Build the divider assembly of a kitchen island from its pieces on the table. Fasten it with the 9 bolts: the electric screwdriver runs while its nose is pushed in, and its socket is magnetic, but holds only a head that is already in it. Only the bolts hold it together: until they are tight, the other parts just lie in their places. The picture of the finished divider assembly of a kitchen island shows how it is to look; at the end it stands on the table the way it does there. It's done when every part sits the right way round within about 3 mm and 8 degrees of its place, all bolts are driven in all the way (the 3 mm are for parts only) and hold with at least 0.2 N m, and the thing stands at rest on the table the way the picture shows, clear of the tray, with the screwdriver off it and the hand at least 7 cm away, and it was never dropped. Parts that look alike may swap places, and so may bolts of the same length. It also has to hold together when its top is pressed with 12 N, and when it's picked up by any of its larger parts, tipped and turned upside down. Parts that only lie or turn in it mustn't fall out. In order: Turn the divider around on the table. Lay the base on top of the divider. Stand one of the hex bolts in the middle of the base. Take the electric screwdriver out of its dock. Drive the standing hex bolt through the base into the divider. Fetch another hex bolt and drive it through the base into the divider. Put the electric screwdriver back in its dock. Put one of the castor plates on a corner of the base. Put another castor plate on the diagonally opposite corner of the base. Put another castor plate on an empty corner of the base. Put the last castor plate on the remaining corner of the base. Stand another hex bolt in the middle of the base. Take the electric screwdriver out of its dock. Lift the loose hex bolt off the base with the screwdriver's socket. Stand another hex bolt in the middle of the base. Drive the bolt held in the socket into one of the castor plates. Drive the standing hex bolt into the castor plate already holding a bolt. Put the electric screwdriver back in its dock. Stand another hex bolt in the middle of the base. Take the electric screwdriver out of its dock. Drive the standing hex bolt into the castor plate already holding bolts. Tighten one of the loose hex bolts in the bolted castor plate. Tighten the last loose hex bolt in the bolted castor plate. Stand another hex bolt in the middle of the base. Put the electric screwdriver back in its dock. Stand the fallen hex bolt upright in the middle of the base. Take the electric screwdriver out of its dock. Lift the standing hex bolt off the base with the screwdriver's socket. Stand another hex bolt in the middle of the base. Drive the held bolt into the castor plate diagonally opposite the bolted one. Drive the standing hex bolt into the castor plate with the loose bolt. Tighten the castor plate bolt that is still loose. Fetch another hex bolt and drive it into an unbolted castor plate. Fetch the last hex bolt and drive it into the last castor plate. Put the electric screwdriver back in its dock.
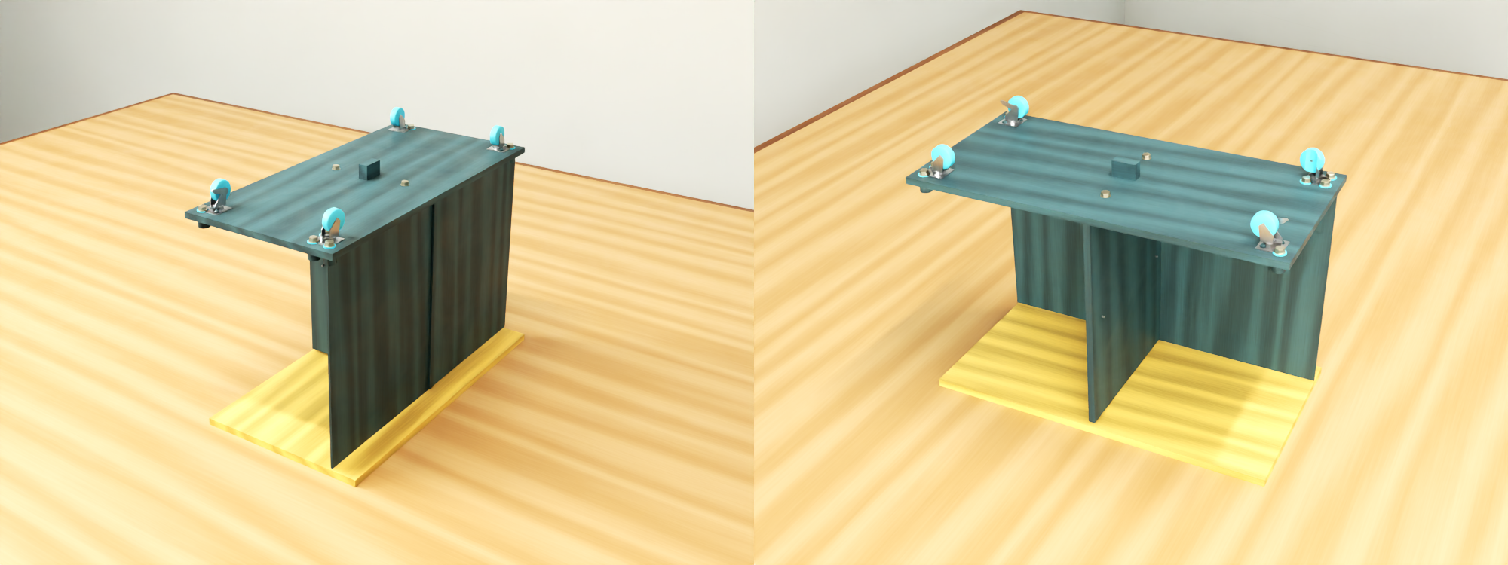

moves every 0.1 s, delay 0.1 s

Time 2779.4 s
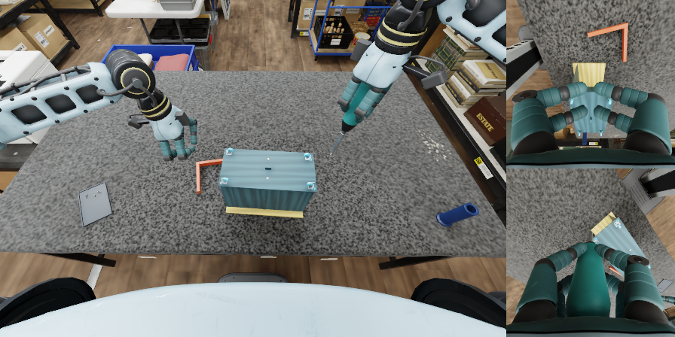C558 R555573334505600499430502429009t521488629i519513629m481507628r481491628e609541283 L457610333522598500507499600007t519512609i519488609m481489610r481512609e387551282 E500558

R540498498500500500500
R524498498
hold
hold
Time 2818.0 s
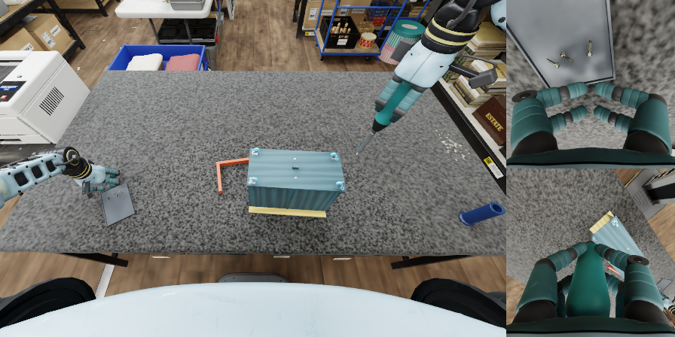C558 R570573334505600498430502429008t521488629i519513629m481507628r481491628e616542275 L361673339494599515404499473008t519512609i519488609m481488609r481512609e384570271 E500558

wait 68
L501499498
L503499493501502500500
L505499487501505500500
L506499484501507500500
L507499483500507500500
L506499488500506499500
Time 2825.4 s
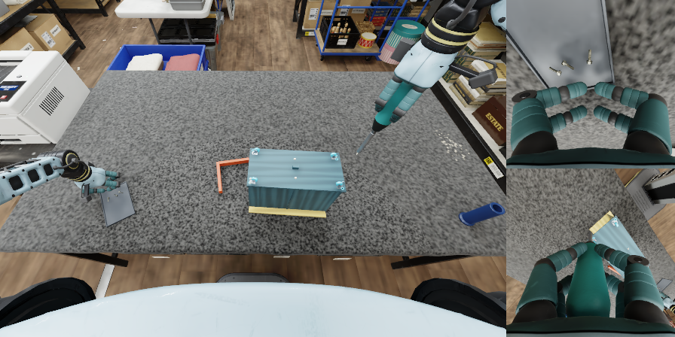C558 R570573334505600498430502429008t521488629i519513629m481507628r481491628e616542275 L363673336495599516403499476008t519512609i519488609m481488609r481512609e382569268 E500558

L504499492
hold
L500499498500500500500
hold
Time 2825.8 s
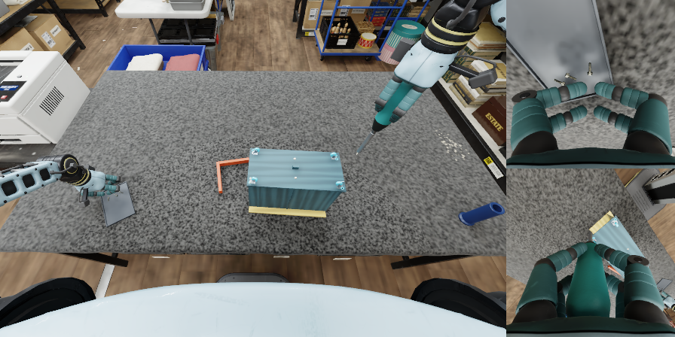C558 R570573334505600498430502429008t521488629i519513629m481507628r481491628e616542275 L364673333496599517402499481008t519512609i519488609m481488609r481512609e380567266 E500558

hold
hold
L501499499
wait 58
L501500498
L501502495
L501505493
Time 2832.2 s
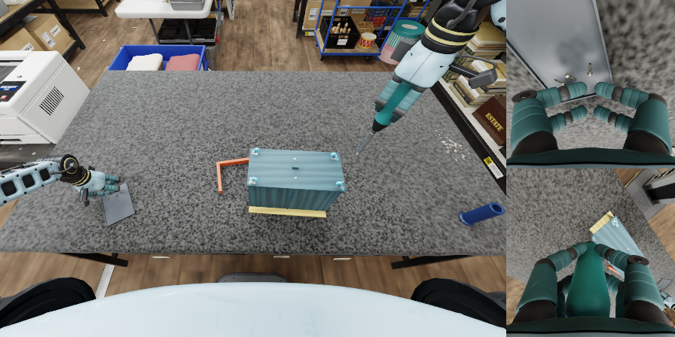C558 R570573334505600498430502429008t521488629i519513629m481507628r481491628e616542275 L364673333496599517402499481008t519512609i519488609m481488609r481512609e380567266 E500558

L501506494
L501507496
L501507498499500500500
hold
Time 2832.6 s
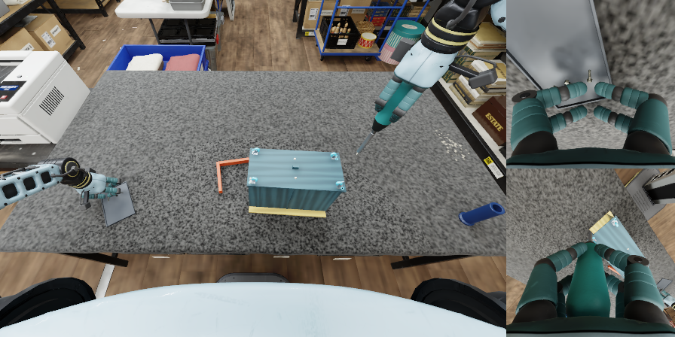C558 R570573334505600498430502429008t521488629i519513629m481507628r481491628e616542275 L364675332496599517402499481008t519512609i519488609m481488609r481512609e380568265 E500558

L500503499
hold
hold
hold
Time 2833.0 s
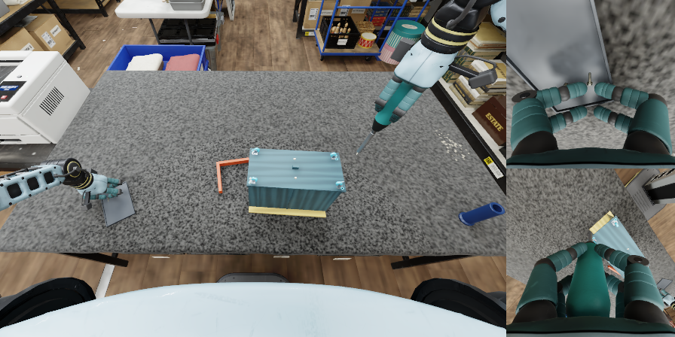C558 R570573334505600498430502429008t521488629i519513629m481507628r481491628e615542275 L364676332496599516402499481007t519512609i519488609m481488609r481512609e381569266 E500558

hold
hold
Lt500500501i500499501
hold
hold
Lt500501501
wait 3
Li500499502
hold
Lt500501502
hold
hold
L500501499501500496500
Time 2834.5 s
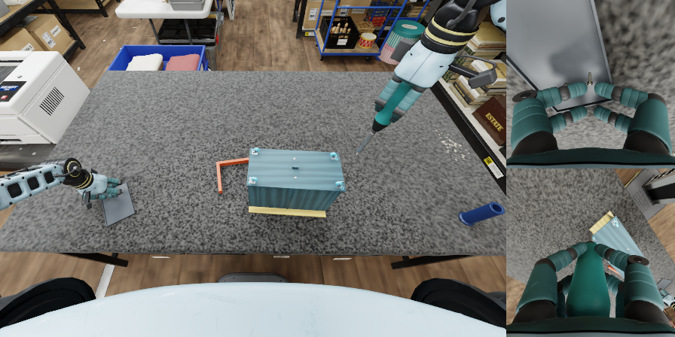C558 R570573334505600498430502429008t521488629i519513629m481507628r481491628e615542275 L364676332496599515402499481007t519512609i519488609m481488609r481512609e381569267 E500558

L501500498503501490500
L501498498504502483500
L501497499505503479500
L500497499505503480500t500502501i500500499
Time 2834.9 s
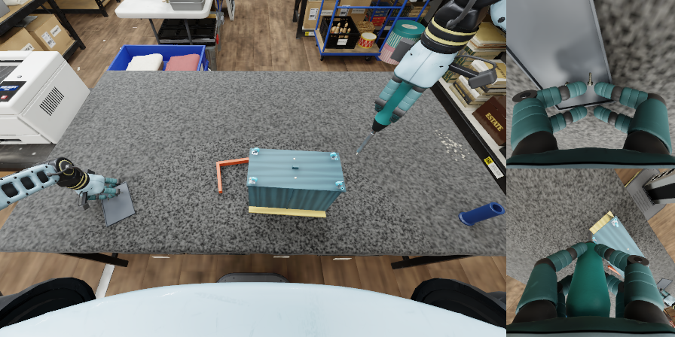C558 R570573334505600498430502429008t521488629i519513629m481507628r481491628e615542275 L365675332507598517402510482008t519512609i519487610m481488609r481512609e381570266 E500558

L500497500505502486500
hold
Lt500501500
hold
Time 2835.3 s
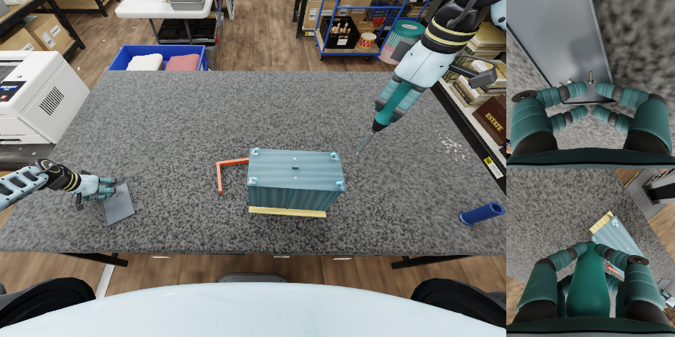C558 R570573334505600498430502429008t521488629i519513629m481507628r481491628e615542275 L366675332522595521404525485009t519513610i519488609m481488609r481512609e383574266 E500558

hold
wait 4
Lt500499500
hold
hold
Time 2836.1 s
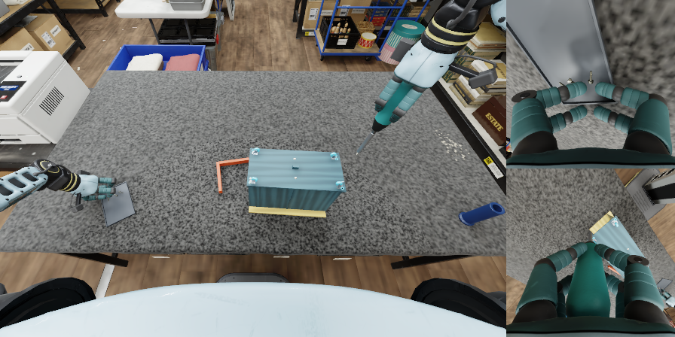C558 R570573334505600498430502429008t521488629i519513629m481507628r481491628e616542275 L366675332522595521405526485008t519512609i519488609m481488609r481512609e383574266 E500558

hold
hold
hold
hold
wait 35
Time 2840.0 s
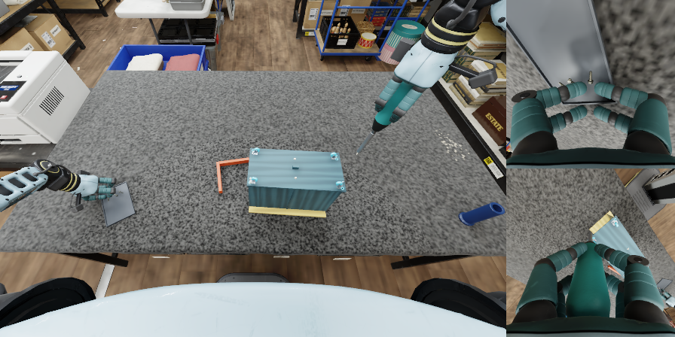C558 R570573334505600498430502429008t521488629i519513629m481507628r481491628e616542275 L366675332522595521405526485008t519512609i519488609m481488609r481512609e383574266 E500558

hold
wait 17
Lt500497500i500503500m500503500r500498500
Lt500495500i500505500m500505500r500495500
Lt500495500i500505500m500505500
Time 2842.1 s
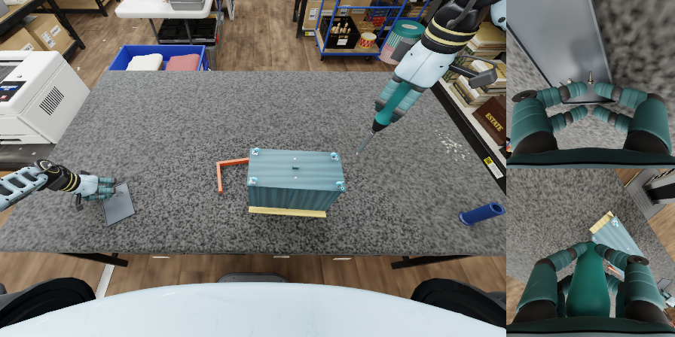C558 R570573334505600498430502429008t521488629i519513629m481507628r481491628e616542275 L366675332522595521405526485006t519510609i519489609m481489609r481511609e383574266 E500558

Lt500495500i500505500m500505500r500495500
Lt500498500i500503500
Lt500498498i500503498m500503498r500498498
Lt500498498i500503498m500503498r500497498
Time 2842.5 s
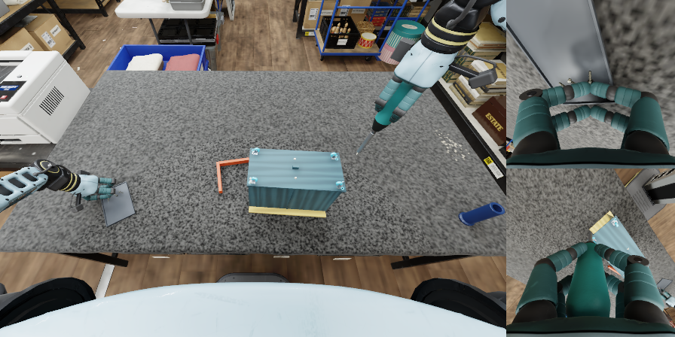C558 R570573334505600498430502429008t521488629i519513629m481507628r481491628e616542275 L366675332522595521405526485000t519506610i519493610m481493610r481507609e383574266 E500558

Li500503498
hold
hold
hold
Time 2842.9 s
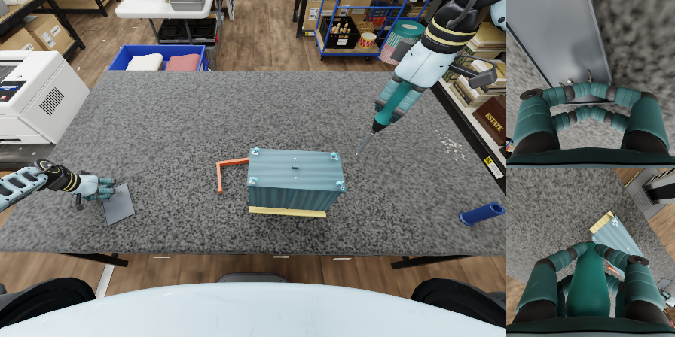C558 R570573334505600498430502429008t521488629i519513629m481507628r481491628e616542275 L366675332522595521405526485000t519505608i519494609m481494609r481506609e383574266 E500558

hold
hold
hold
hold
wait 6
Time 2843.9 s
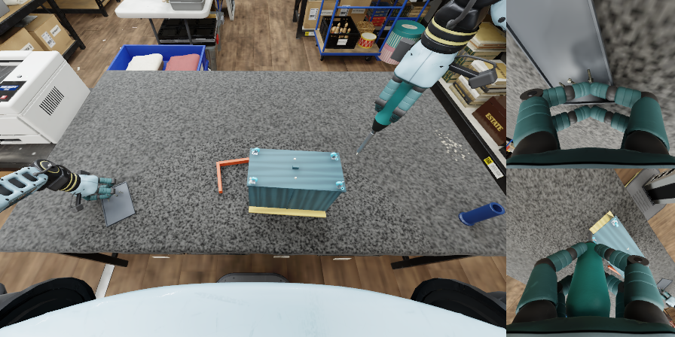C558 R570573334505600498430502429008t521488629i519513629m481507628r481491628e616542275 L366675332522595521405526485000t519505608i519494609m481494609r481506609e383574266 E500558

hold
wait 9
Lt500501500i500500499m500500499r500500499
Lt500504501i500496500m500497500r500503500
Lt500506500i500494500m500495500r500505500
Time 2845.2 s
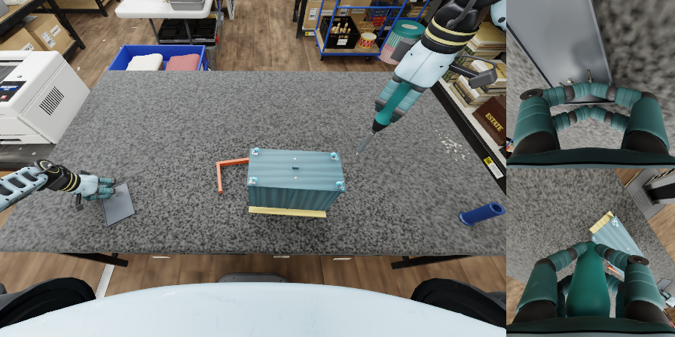C558 R570573334505600498430502429008t521488629i519513629m481507628r481491628e616542275 L366675332522595521405526485000t519506609i519494609m481493609r481507609e383574266 E500558

Lm500495500
hold
Lt500502500
Lr500501500
hold
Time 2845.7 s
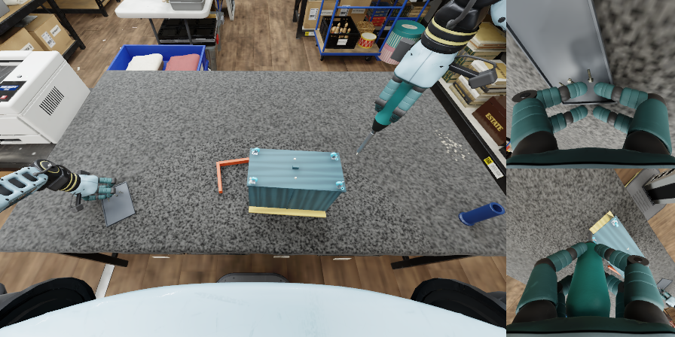C558 R570573334505600498430502429008t521488629i519513629m481507628r481491628e616542275 L366675332522595521405526485008t519512609i519488609m481488609r481511609e383574266 E500558

hold
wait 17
L501499498
L501499497
L501499496
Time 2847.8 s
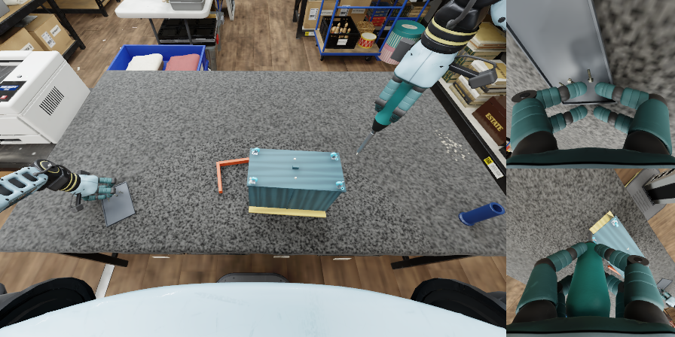C558 R570573334505600498430502429008t521488629i519513629m481507628r481491628e616542275 L366675332522595521405526485008t519512609i519488609m481488609r481512609e383574266 E500558

hold
hold
hold
hold
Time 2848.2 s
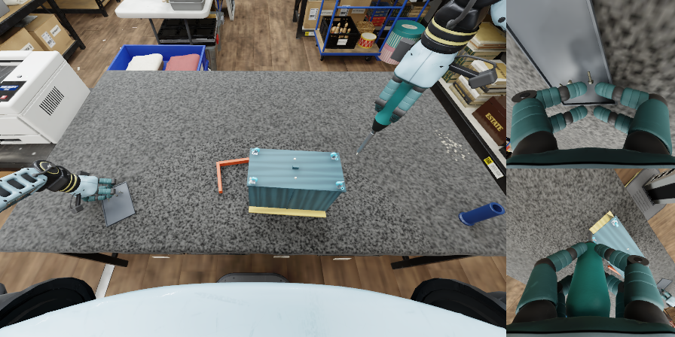C558 R570573334505600498430502429008t521488629i519513629m481507628r481491628e616542275 L366675331522595521405526485008t519512609i519488609m481488609r481512609e382574265 E500558

hold
hold
hold
hold
hold
hold
hold
hold
hold
hold
L501499499
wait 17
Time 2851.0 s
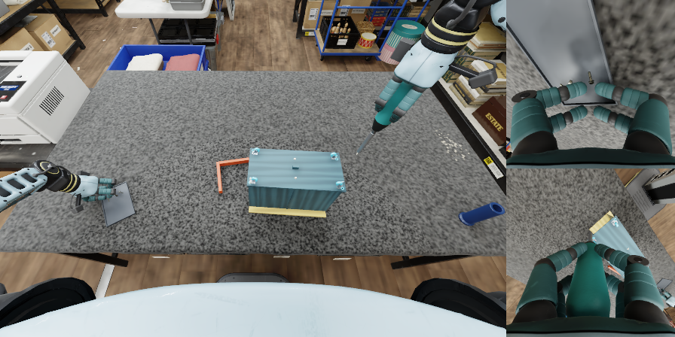C558 R570573334505600498430502429008t521488629i519513629m481507628r481491628e616542275 L366675331522595521405526485008t519512609i519488609m481488609r481512609e382574265 E500558

hold
hold
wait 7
Lt500495500i500505500m500505500r500495500
hold
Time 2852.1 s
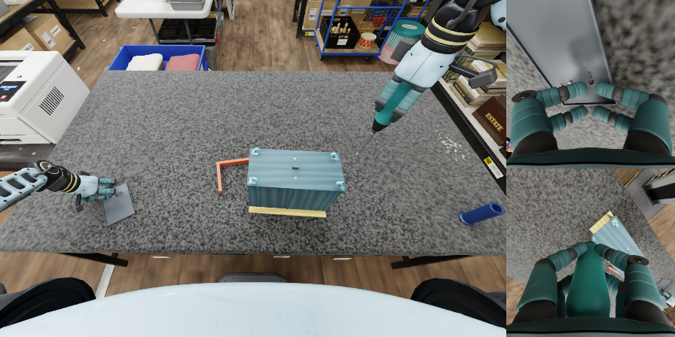C558 R570573334505600498430502429008t521488629i519513629m481507628r481491628e616542275 L366675331522595521405526485008t519512609i519488609m481488609r481512609e382574265 E500558

Li500505500m500505500
Lt500495500i500505500m500505500r500495500
Lt500499500i500502499m500502499r500498499
Lt500498499i500502498m500503498r500498498
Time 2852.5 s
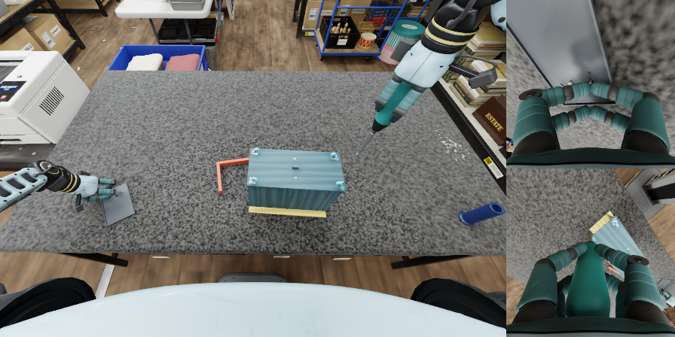C558 R570573334505600498430502429008t521488629i519513629m481507628r481491628e616542275 L366675331522595521405526485000t519507609i519493609m481493610r481507609e382574265 E500558

Li500503498m500503498r500497498
Lt500498499
hold
hold
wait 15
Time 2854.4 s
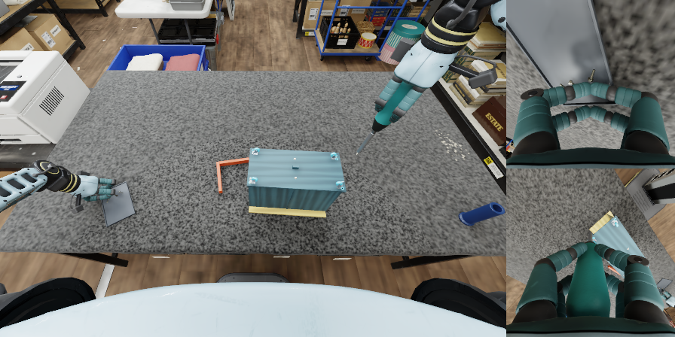C558 R570573334505600498430502429008t521488629i519513629m481507628r481491628e616542275 L366675331522595521405526485000t519506609i519494609m481494609r481506609e382574265 E500558

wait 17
Lt500498499i500504498m500505497r500496498
Lt500497498i500505497m500506496r500494496
hold
L500498498t500497498m500506496r500494496
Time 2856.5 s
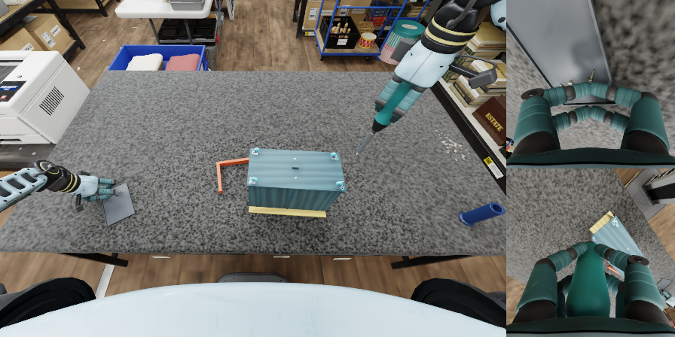C558 R570573334505600498430502429008t521488629i519513629m481507628r481491628e616542275 L366675331522595521405526485000t519505608i519495608m481494609r481506609e382574265 E500558

L500496498
L500493498t500497498
L500491500
L499488503
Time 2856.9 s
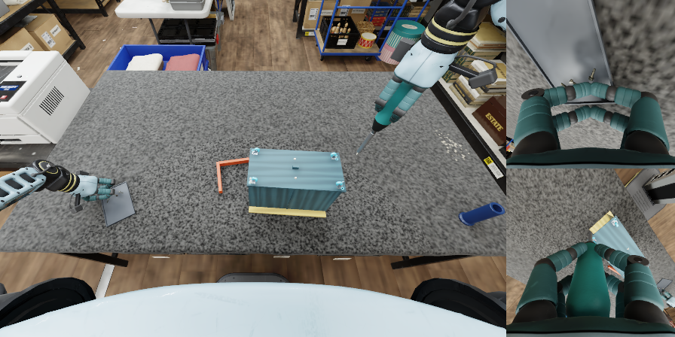C558 R570573334505600498430502429008t521488629i519513629m481507628r481491628e616542275 L366674331522595521405526485000t519505608i519495608m481494609r481506609e382573265 E500558

L497486508
L495486513
L495489515
L496493510
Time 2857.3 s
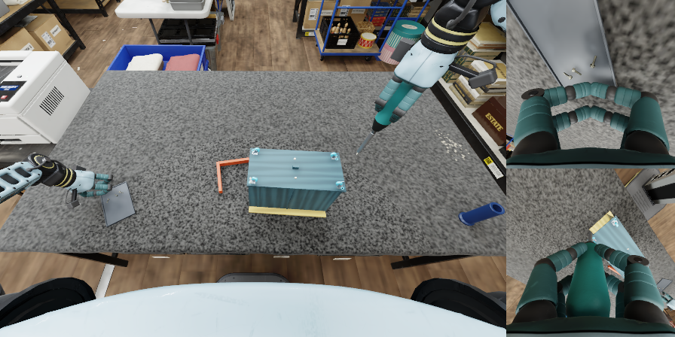C558 R570573334505600498430502429008t521488629i519513629m481507628r481491628e616542275 L365670334522595521405526485000t519505608i519495608m481494609r481506609e382572266 E500558

L498496505500500500500
L499498501
hold
L501499499
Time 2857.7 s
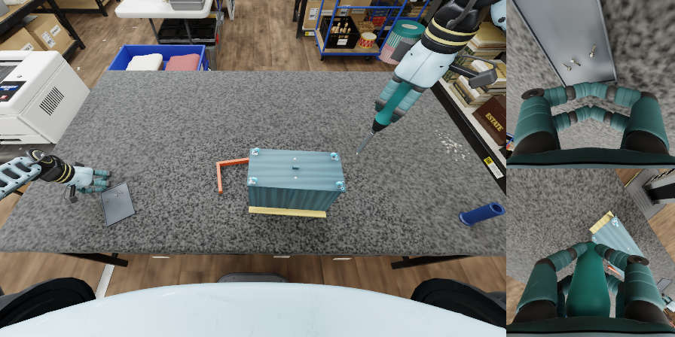C558 R570573334505600498430502429008t521488629i519513629m481507628r481491628e616542275 L364669336523595521405526485000t519505608i519495608m481494609r481506609e383573268 E500558

hold
hold
hold
hold
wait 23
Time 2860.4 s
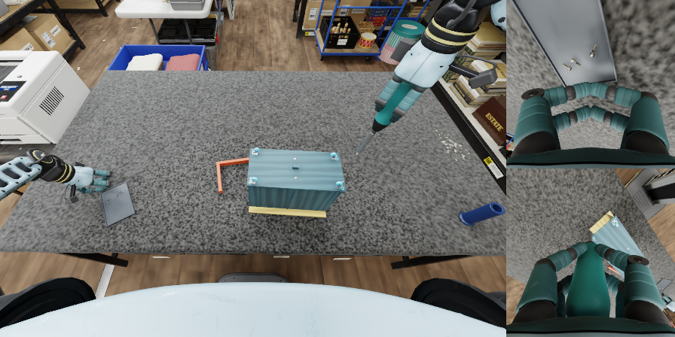C558 R570573334505600498430502429008t521488629i519513629m481507628r481491628e616542275 L364669336522595521405526485000t519505608i519495608m481494609r481506609e383573268 E500558

hold
hold
hold
hold
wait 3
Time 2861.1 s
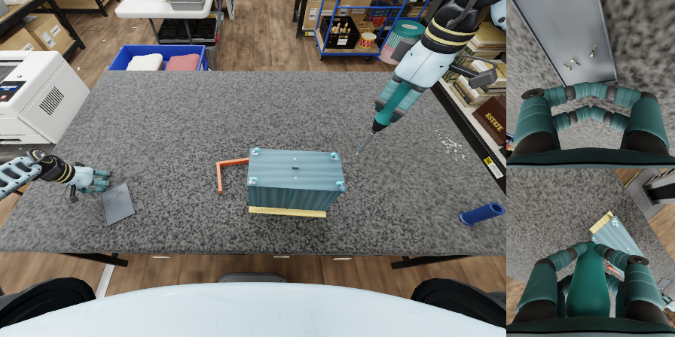C558 R570573334505600498430502429008t521488629i519513629m481507628r481491628e616542275 L364669336522595521405526485000t519505608i519495608m481494609r481506609e383573268 E500558

hold
hold
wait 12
L503502496500505505500t500498498i500504497m500505496r500495496
L508505492499513513500t500499499i500501498m500502498r500498498
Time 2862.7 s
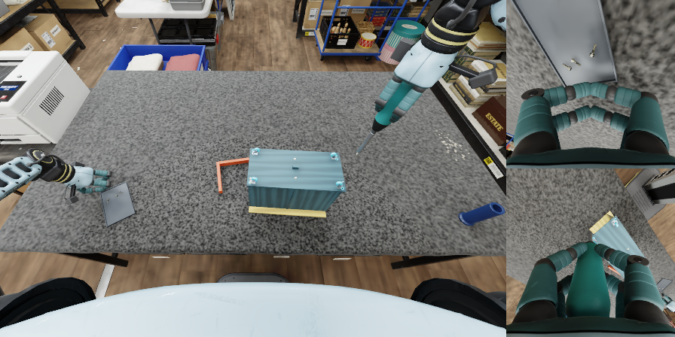C558 R570573334505600498430502429008t521488629i519513629m481507628r481491628e616542275 L364669336522595521405526485000t519505608i519495608m481494609r481506609e383573268 E500558

L512508488498520519500t500506501i500494501m500495500r500505500
L513509486499522522500t500507501i500493501m500494500r500506500e490483493
L511508488500518518500
L507504492500511511500
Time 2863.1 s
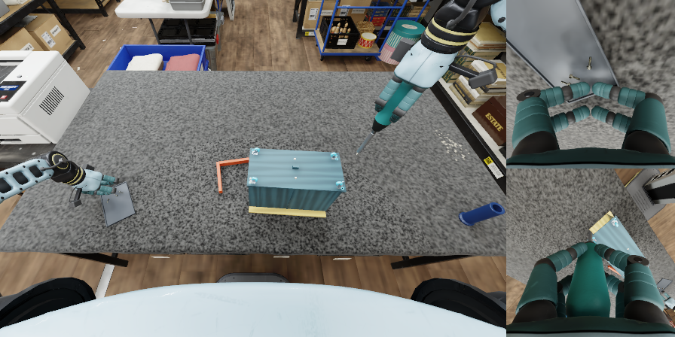C558 R570573334505600498430502429008t521488629i519513629m481507628r481491628e616542275 L366672333507598517400506504004t519511609i519490609m481490609r481510609e381569266 E500558

hold
hold
hold
hold
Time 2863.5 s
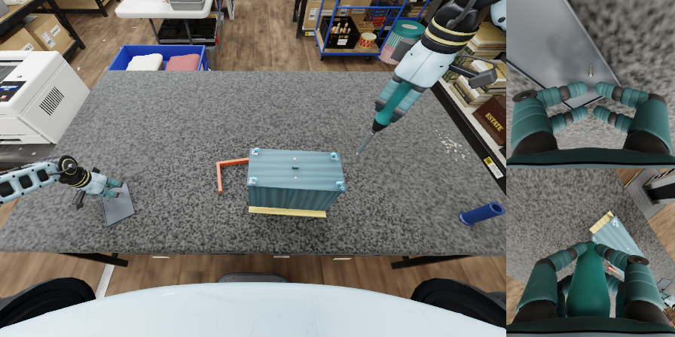C558 R570573334505600498430502429008t521488629i519513629m481507628r481491628e616542275 L367673332501599516401499511008t519512609i519488609m481488609r481512609e380566265 E500558

hold
hold
hold
hold
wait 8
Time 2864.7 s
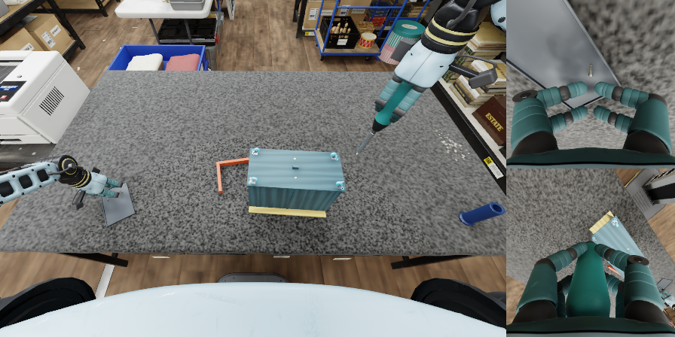C558 R570573334505600498430502429008t521488629i519513629m481507628r481491628e616542275 L367673332501599516401500511008t519512609i519488609m481488609r481512609e380566265 E500558

hold
hold
hold
hold
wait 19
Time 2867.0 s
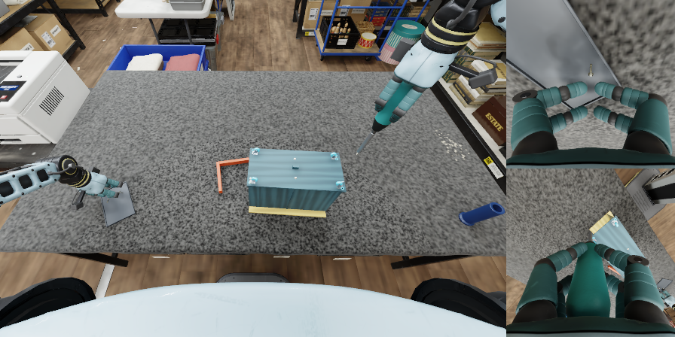C558 R570573334505600498430502429008t521488629i519513629m481507628r481491628e616542275 L367673332501599516401500511008t519512609i519488609m481488609r481512609e380566265 E500558

hold
hold
hold
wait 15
L500501498500502496500
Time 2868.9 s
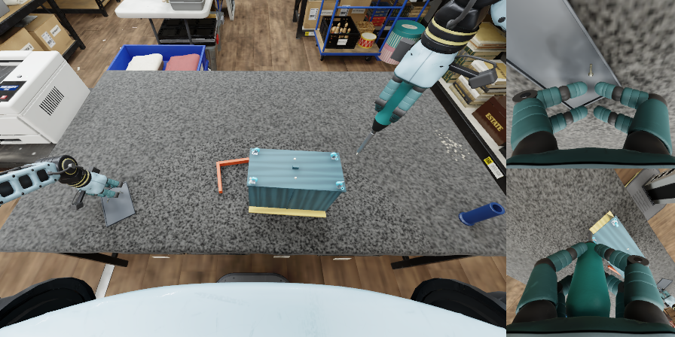C558 R570573334505600498430502429008t521488629i519513629m481507628r481491628e616542275 L367673332501599516401500511008t519512609i519488609m481488609r481512609e380566265 E500558

L500502497499503490500
L500503496498504485500
L500503496498505482500
L500503496498505481500
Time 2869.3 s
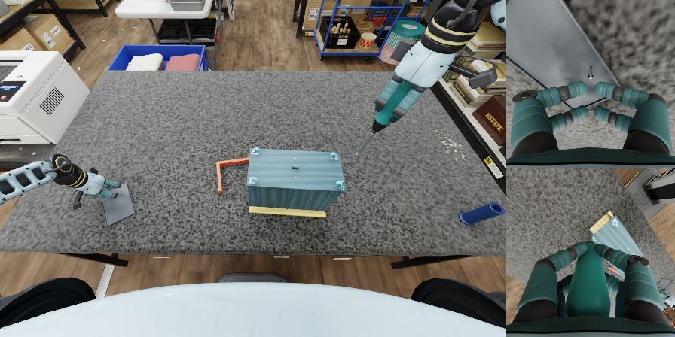C558 R570573334505600498430502429008t521488629i519513629m481507628r481491628e615542275 L367673331512598514401510514008t519512609i519488609m481488609r481512609e381569266 E500558

L501504497499505480500
L502502497499503485500
L503501497500502491500
hold
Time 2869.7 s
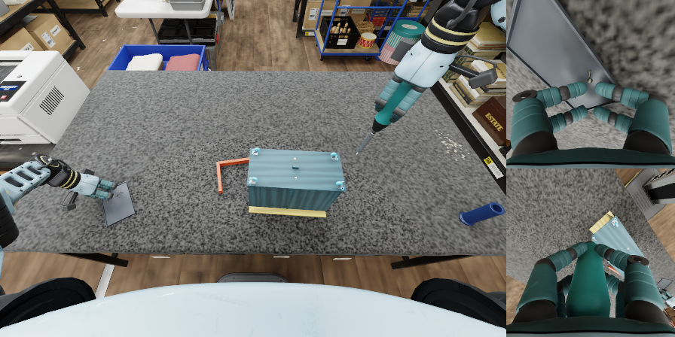C558 R570573334505600498430502429008t521488629i519513629m481507628r481491628e616542275 L368674330532594511406529518008t519512609i519488609m481488609r481512609e388577272 E500558

hold
hold
hold
hold
hold
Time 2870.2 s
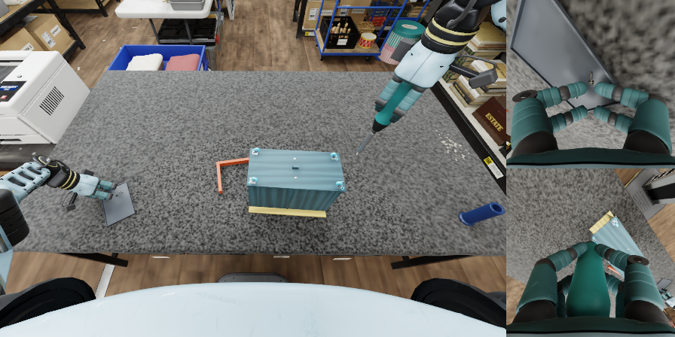C558 R570573334505600498430502429008t521488629i519513629m481507628r481491628e616542275 L369675330533594511407531519008t519512609i519488609m481488609r481512609e390579274 E500558

hold
hold
hold
hold
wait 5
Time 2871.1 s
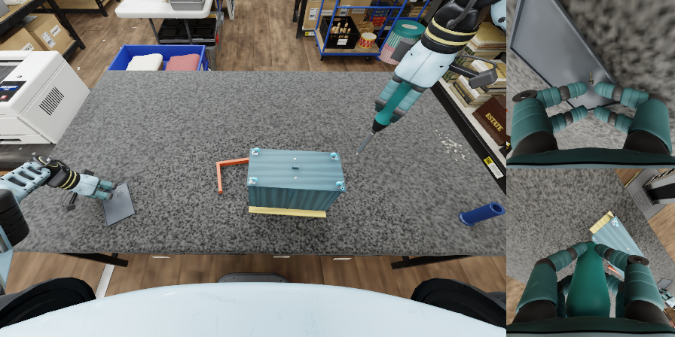C558 R570573334505600498430502429008t521488629i519513629m481507628r481491628e616542275 L369675330533594511407531519008t519512609i519488609m481488609r481512609e390579274 E500558

hold
hold
hold
hold
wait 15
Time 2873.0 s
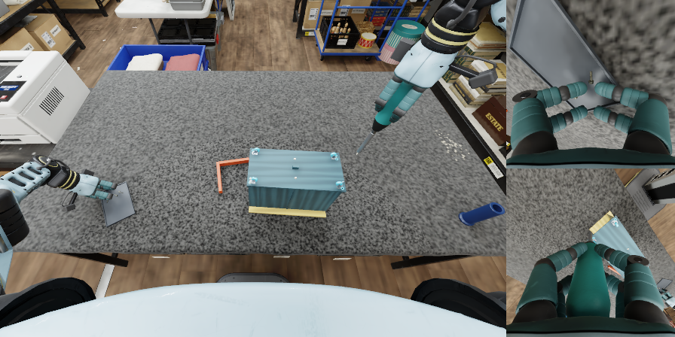C558 R570573334505600498430502429008t521488629i519513629m481507628r481491628e616542275 L369675330533594511407531519008t519512609i519488609m481488609r481512609e390579274 E500558

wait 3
Lt500495500i500505500m500505500r500495500
hold
Lt500495500i500505500m500505500
Lt500495500i500505500m500505500r500495500
Lt500499499i500502498m500502499r500498499
